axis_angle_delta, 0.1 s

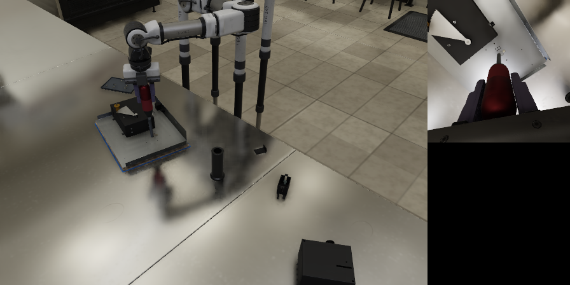R 695 126 185, -2 0 -100, -64 77 1, 36. Base. Camera 1429 884 856, -64 -42 -64, -55 83 0

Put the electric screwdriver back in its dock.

position: 0.0 0.0 0.5; rotation: -0.27 -0.90 -0.34 0.1; gripper: 0.0
base: 0.0 0.0 0.0
